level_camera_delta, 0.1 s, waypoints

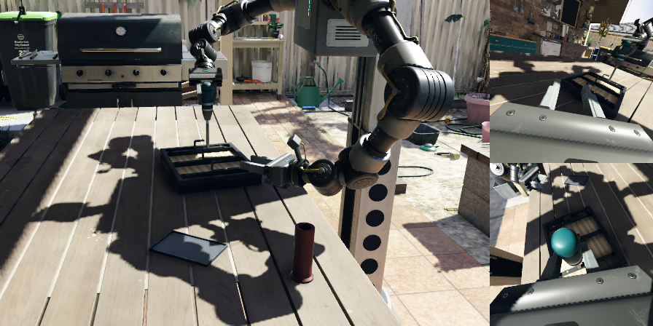R -118 335 1519, 11 64 -76, -99 0 -14, 36. L 20 412 1139, -85 2 53, 53 -1 85, 40. Base. Camera 543, 1 34 94, 100 -2 0

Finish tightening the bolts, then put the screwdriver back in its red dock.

R500499500499500500490 L500500500500500501500 B500500500
